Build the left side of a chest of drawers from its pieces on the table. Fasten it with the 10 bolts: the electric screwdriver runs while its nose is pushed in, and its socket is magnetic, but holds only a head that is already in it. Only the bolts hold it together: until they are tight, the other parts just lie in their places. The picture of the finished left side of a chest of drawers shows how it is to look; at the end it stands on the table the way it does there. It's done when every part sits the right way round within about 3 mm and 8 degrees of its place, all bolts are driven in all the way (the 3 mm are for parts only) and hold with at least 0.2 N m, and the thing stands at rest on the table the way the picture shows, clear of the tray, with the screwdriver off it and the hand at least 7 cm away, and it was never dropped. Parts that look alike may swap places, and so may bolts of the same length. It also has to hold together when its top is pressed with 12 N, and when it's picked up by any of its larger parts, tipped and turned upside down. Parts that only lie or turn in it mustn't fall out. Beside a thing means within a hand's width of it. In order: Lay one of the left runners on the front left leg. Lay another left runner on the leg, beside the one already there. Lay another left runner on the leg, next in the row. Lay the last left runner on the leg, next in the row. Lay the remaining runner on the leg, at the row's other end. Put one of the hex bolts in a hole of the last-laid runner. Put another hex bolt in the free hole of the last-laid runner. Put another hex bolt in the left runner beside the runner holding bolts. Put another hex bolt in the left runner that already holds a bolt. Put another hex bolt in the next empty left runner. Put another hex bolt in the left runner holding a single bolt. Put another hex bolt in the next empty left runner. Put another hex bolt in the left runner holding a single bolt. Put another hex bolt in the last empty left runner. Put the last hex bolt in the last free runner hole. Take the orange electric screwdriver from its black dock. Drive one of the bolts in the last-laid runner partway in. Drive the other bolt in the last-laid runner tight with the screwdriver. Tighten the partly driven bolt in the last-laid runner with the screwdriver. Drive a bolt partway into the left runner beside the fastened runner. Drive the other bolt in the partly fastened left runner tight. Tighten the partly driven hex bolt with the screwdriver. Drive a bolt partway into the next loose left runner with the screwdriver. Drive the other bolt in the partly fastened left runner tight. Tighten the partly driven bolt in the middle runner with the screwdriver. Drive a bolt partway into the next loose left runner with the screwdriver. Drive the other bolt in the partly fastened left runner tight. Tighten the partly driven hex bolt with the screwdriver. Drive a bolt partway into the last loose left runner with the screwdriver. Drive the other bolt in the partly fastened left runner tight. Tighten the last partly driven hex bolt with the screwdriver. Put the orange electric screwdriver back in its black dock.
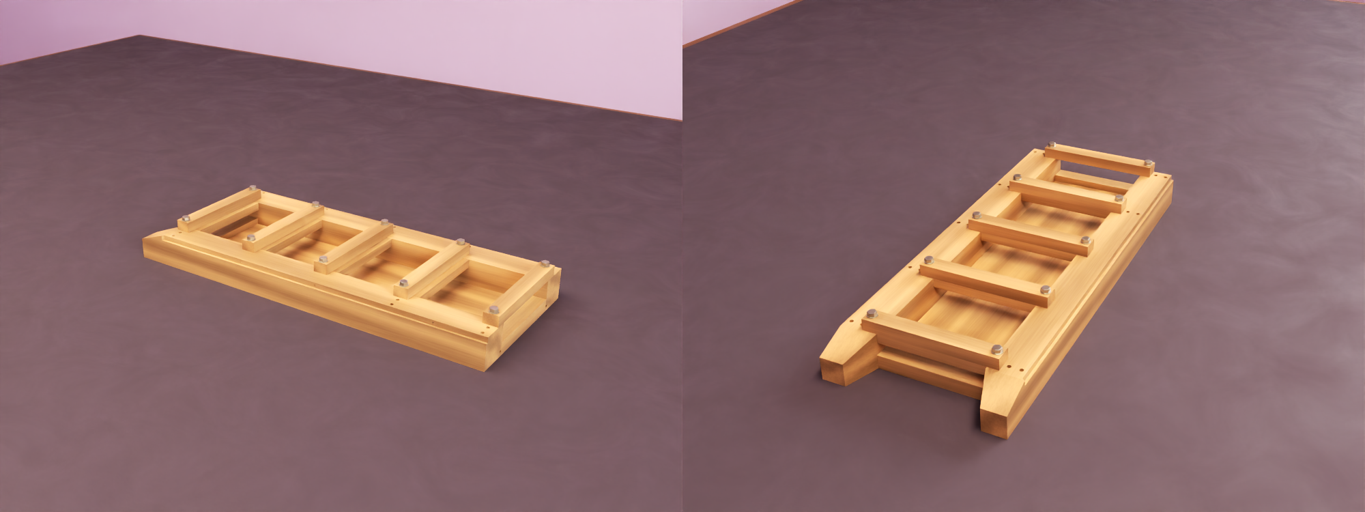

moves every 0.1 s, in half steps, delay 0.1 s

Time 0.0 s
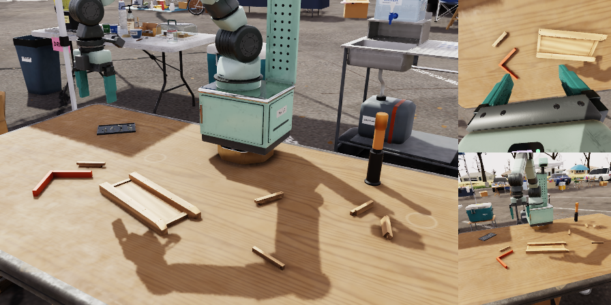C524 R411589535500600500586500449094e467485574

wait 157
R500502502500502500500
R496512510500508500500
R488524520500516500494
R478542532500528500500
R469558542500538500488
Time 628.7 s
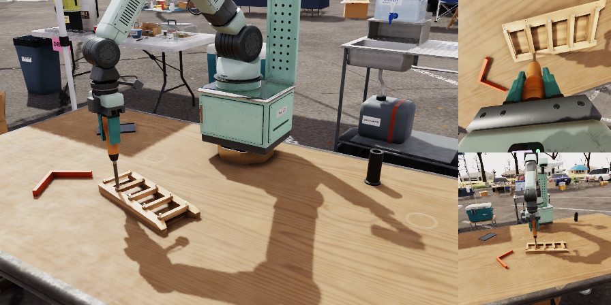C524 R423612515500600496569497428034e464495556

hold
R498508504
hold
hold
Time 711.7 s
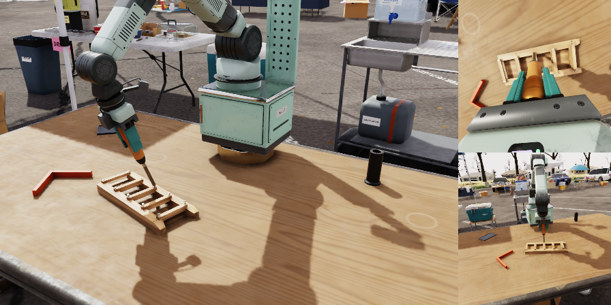C524 R438615509525594524570500428034e466505543

R486500486
R492488492
R494474496496500504500
R494470494488500512500
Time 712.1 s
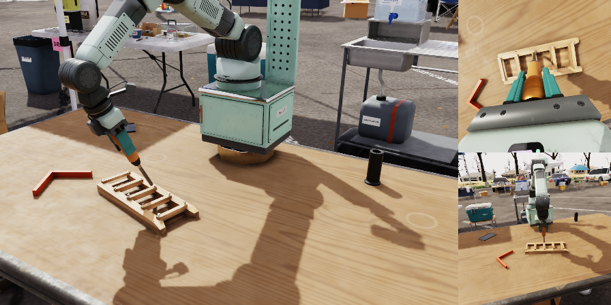C524 R435614506530591529570500428034e462514539

R490472490480500520500
R488478488476500524500
R488482488476500526500
R488486490476500524500
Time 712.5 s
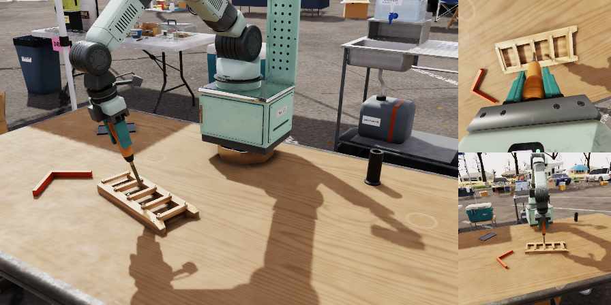C524 R433609504515598514570499428034e466504544

R488490490478500524500
R492496492482502520500
R496500494486500512500
R496502498492500506500
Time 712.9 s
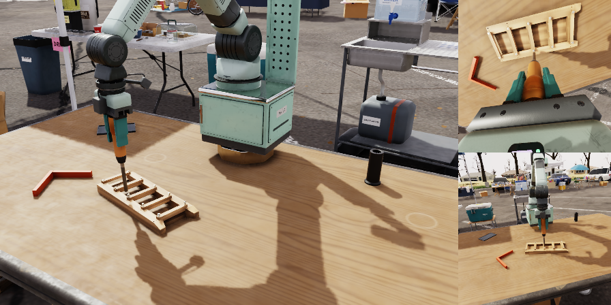C524 R431608502499600499569499428034e472496549

R498502500
hold
hold
hold
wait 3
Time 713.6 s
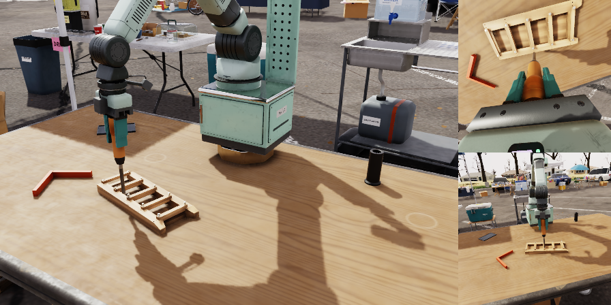C524 R430609502498600496569499428034e472496550

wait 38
R502500502
R508502506
R512504512
R512504512
R508504510
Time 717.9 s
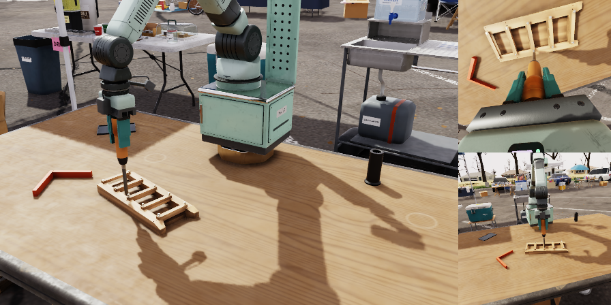C524 R432610503498600496569499428034e473495550

hold
hold
hold
R500500500
hold
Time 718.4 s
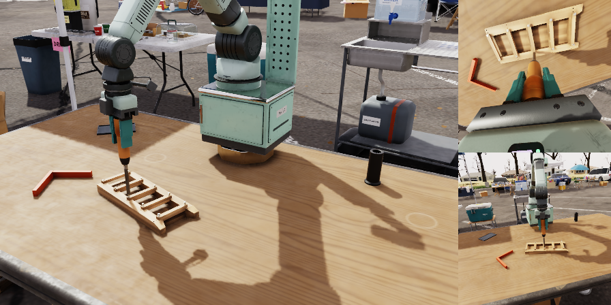C524 R433610504498600496569499428034e473494551

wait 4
R500500500
R500502500
R500504500
hold
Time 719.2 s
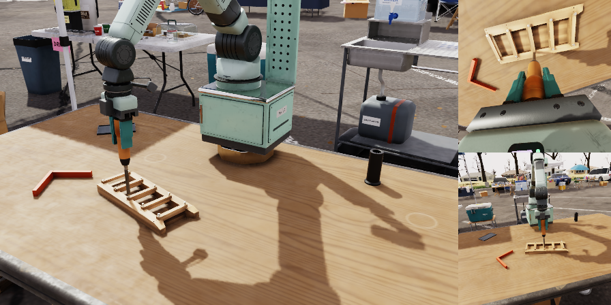C524 R433611504498600496569499428034e473495550

R500500500
hold
hold
hold
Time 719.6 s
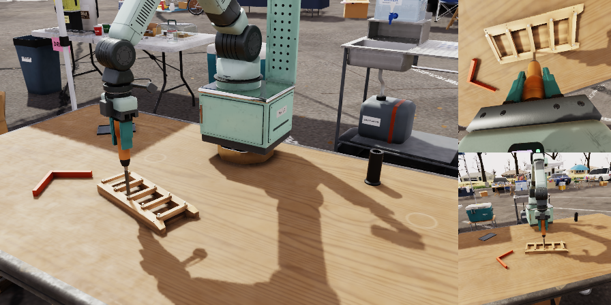C524 R433611504498600496569499428034e473495550

hold
hold
R500500500
hold
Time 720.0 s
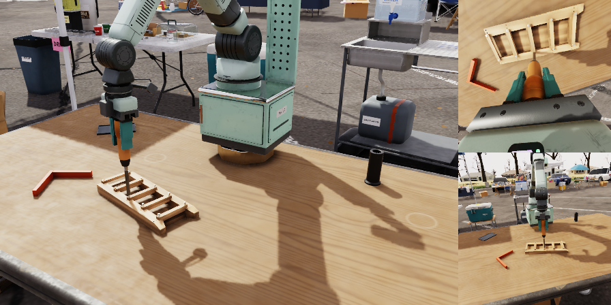C524 R433611504498600496569499428034e473495550

R500502500
hold
R500502498
hold
R502502500
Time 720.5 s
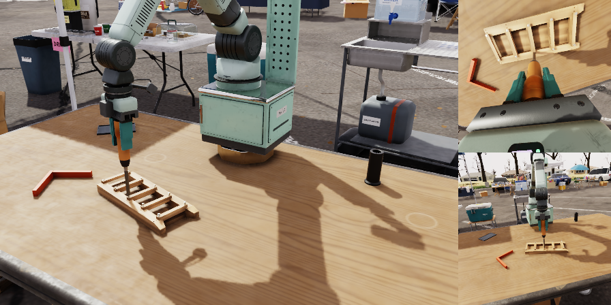C524 R433611504498600497569499428034e473495550

hold
R500500502
hold
R498500502
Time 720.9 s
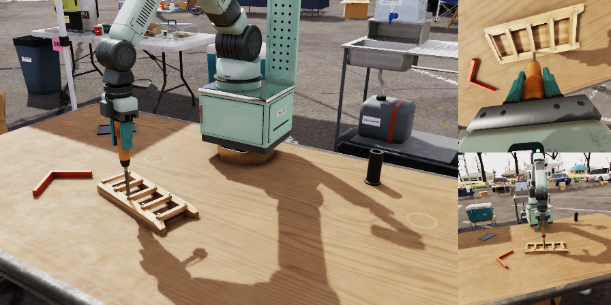C524 R433611504497600497569499428034e473495550

R498500500
R496500498
hold
R498500496
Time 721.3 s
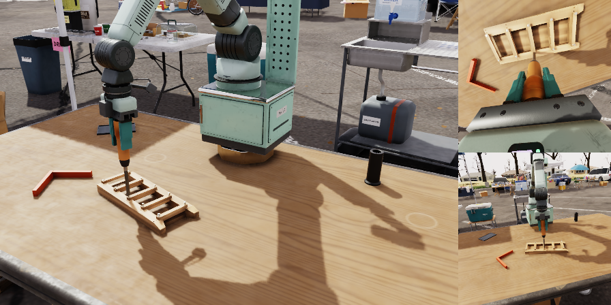C524 R433611504498600496569499428034e472495550

R502500496
hold
R504502500
hold
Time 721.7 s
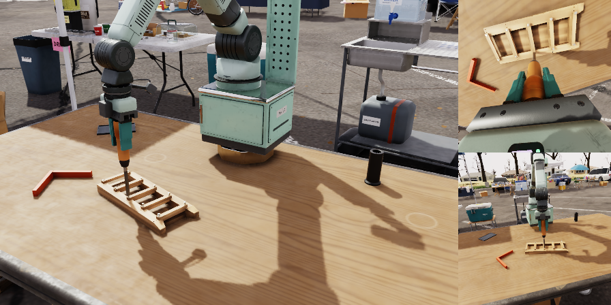C524 R433611504498600497569499428034e473496549

R502500502
R500500502
R500500502
R498500502
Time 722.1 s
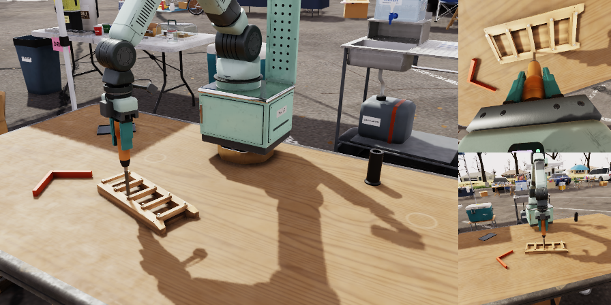C524 R433611504497600497569499428034e473495550

R498500500
hold
R500500498
hold
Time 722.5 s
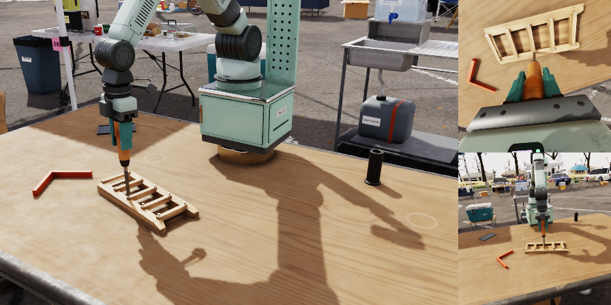C524 R433611504498600496569499428034e472495550

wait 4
R500502500
R500504500
R500506500
R500508500
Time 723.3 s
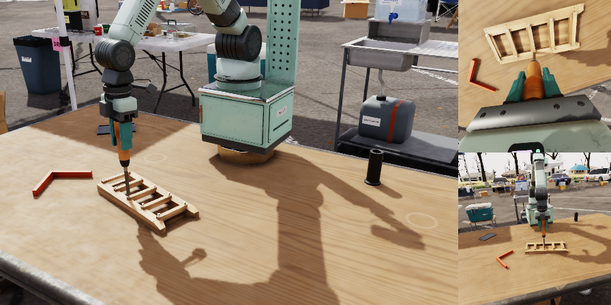C524 R433612504498600497569499428034e472495550

R500508500
hold
R500508500
hold
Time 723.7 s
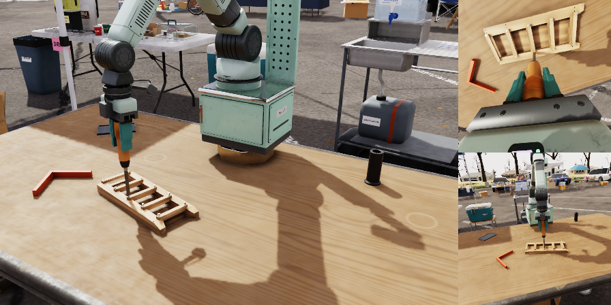C524 R433612504498600497569499428034e472496550

R500508500
R500508500
R500510500
hold
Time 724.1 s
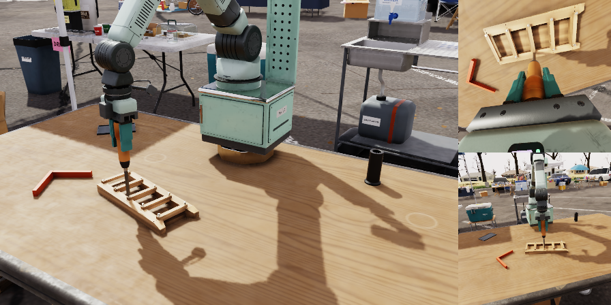C524 R433612504498600497569499428034e472496549

hold
hold
hold
R500510500
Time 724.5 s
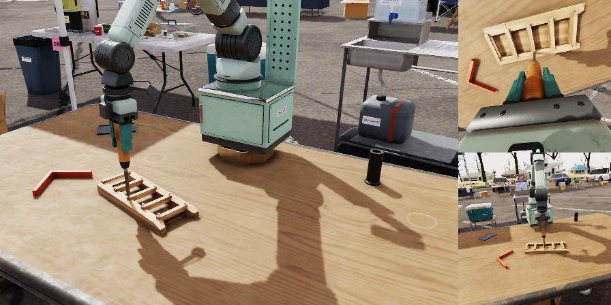C524 R433613504498600497569499428034e472496549

hold
hold
hold
hold
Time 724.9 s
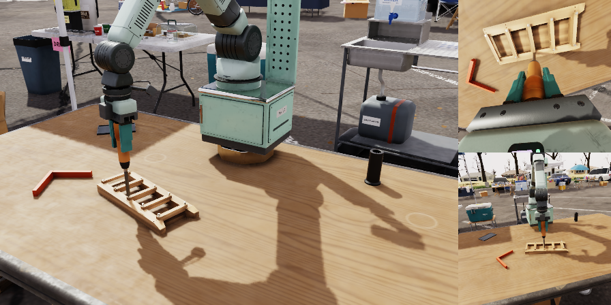C524 R433613504498600497569499428034e472496549

R502510500
hold
hold
hold
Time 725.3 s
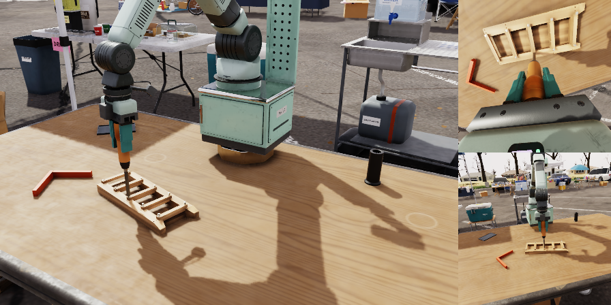C524 R433613504498600497569499428034e472496549

hold
hold
R500508500
Re492504502
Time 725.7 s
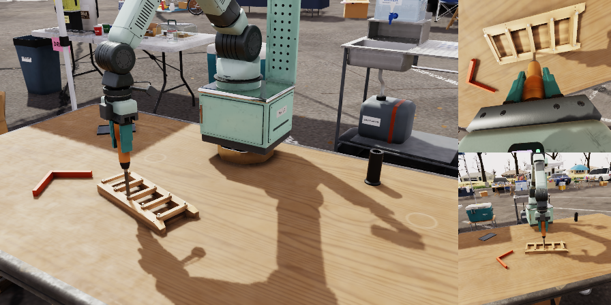C524 R433613504498600497569499428034e472496549

hold
hold
R500510500
hold
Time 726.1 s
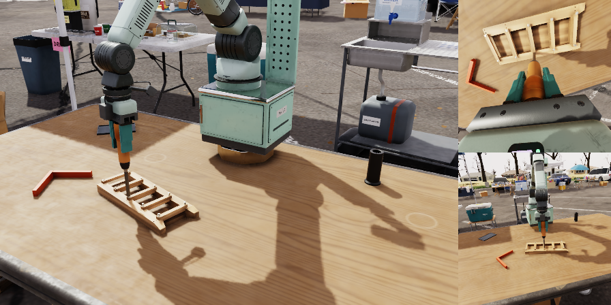C524 R433613504498600497569499428034e471496549

hold
hold
hold
hold
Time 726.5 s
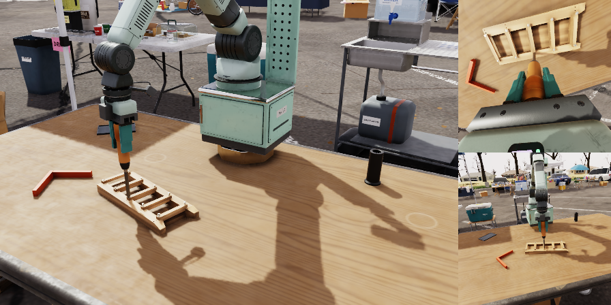C524 R433613504498600497569499428034e471496549

R502510500
hold
hold
R500510500
